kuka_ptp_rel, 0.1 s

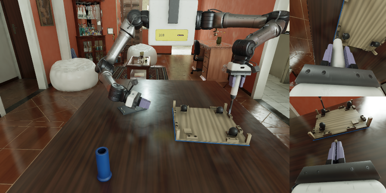R joints 17 35 -33 88 -69 55 -84, 485 -152 80, 17 94 -30, 98 -17 0, 2. L joints 90 57 -111 114 80 -70 -121, 461 284 188, 3 -1 -100, 0 -100 1, 30. Torso joints 382. Base. Camera 1295 -159 466, -92 -1 -39, -1 100 1

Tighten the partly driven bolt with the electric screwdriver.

R: GRIP(0.3)
L: PTP_REL {A1 -0.14, A2 -0.07, A3 -0.03, A4 -0.09, A5 -0.11, A6 0.12, A7 0.02}
L: GRIP(1.1)
